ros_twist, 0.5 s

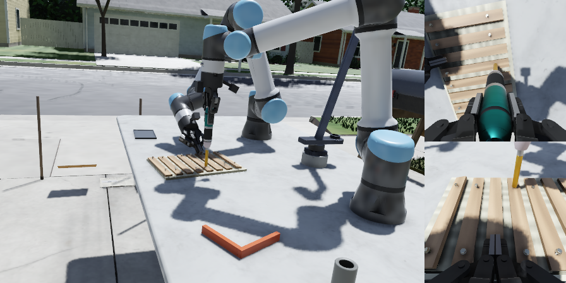R 450 -119 37, -15 84 -52, 98 18 0, 0. L 464 25 196, 0 0 -100, 0 100 0, 30. Camera 846 1185 443, -31 -91 -26, -95 31 7

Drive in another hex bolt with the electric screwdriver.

right_twist: {linear: {x: 0.000, y: 0.000, z: 0.000}, angular: {x: 0.00, y: 0.00, z: 0.00}}
right_gripper: {position: 0.000}
left_twist: {linear: {x: -0.001, y: -0.001, z: -0.002}, angular: {x: 0.00, y: 0.00, z: 0.00}}
left_gripper: {position: 0.020}
